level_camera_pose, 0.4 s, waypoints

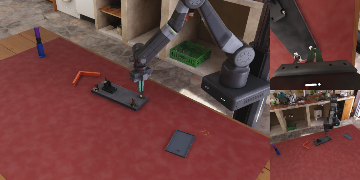R 29 914 1276, 2 100 -3, 81 0 59, 6. Base. Camera 971, 0 59 81, 100 0 0
R507729569502600497581500559006 B500500500

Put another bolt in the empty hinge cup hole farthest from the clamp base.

R504732567502600497581500559000 B500501500
